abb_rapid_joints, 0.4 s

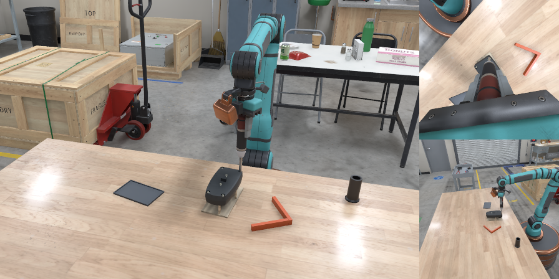R joints 1 -18 114 0 84 26, 472 -4 228, 0 0 -100, 45 89 0, 33. Camera 1648 191 787, -87 -23 -44, -26 97 1
MoveAbsJ [0.5,-18.0,113.5,0.0,84.5,26.0], vmax, fine, tool0;
g_MoveTo 33.1;

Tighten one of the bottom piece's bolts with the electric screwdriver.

MoveAbsJ [1.8,-18.7,114.5,1.4,83.2,24.6], vmax, fine, tool0;
g_MoveTo 0.2;
